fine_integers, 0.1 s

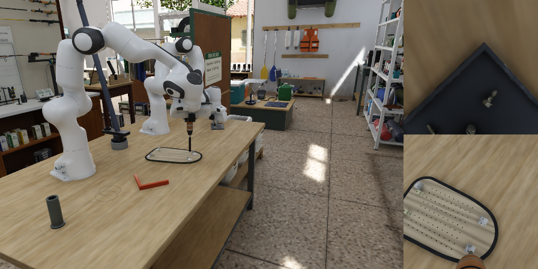R 507 -24 235, -35 48 -81, 83 56 -3, 33. L 376 642 15, 0 0 -100, 94 -33 0, 2. Camera 1134 -1221 605, -40 86 -32, 91 42 -2
50686,-2407,23456,-11999,-22441,-3558,3278,37643,64206,1503,25593,18218,78,234

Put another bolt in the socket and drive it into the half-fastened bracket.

50688,-2422,23524,-12000,-22440,-3556,2282,37627,64195,1265,25587,18205,61,528
